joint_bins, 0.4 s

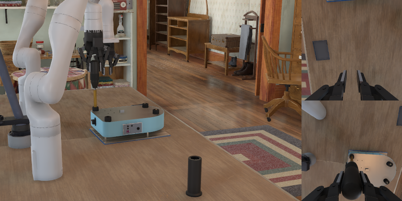R joints 41 29 -29 78 14 77 27, 308 90 276, 0 0 -100, 99 14 0, 37. L joints -46 24 -47 106 21 59 80, 437 405 202, 0 0 -100, -100 -1 0, 24. Camera -65 -1671 565, 32 92 -24, 94 -33 1

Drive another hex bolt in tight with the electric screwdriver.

128 128 128 128 128 128 128 82 128 128 128 128 128 128 128 72
